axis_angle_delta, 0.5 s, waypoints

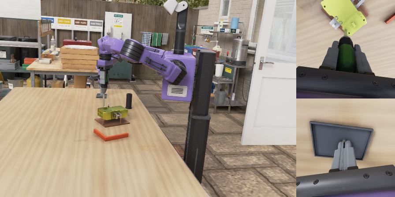R 586 -431 776, -4 -2 -100, 47 -88 0, 2. L 455 130 999, 1 -1 -100, 26 96 -1, 32. Base. Camera 132 1656 1320, 4 -97 -25, -100 -6 7

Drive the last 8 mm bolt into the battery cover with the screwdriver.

right position: 0.1 0.0 0.0; rotation: -0.02 0.50 0.87 0.3; gripper: 0.4
left position: 0.0 -0.1 -0.5; rotation: 0.71 0.06 0.70 0.7; gripper: 2.6
base: 0.0 0.0 0.0
